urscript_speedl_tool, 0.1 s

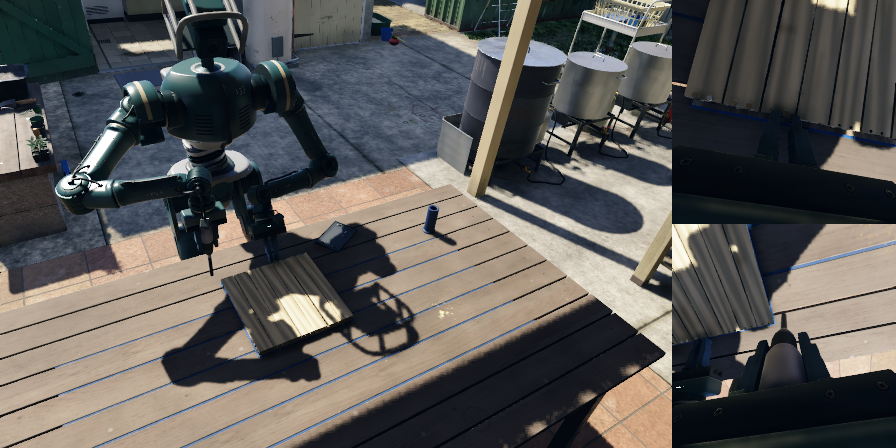R -308 908 1054, 1 100 -1, -87 0 -49, 34. L -139 1069 1191, 25 86 -45, -87 0 -48, 11. Base. Camera 1104, 4 61 79, 100 -6 0

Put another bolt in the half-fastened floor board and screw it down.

speedl(in_tool([-0.002, -0.009, -0.002, 0.00, 0.00, 0.00]), a=5) # right
rq_move(199) # right
speedl(in_tool([0.000, 0.000, 0.000, 0.00, 0.00, 0.00]), a=5) # left
rq_move(206) # left
set_base([0.000, 0.000, 0.00])
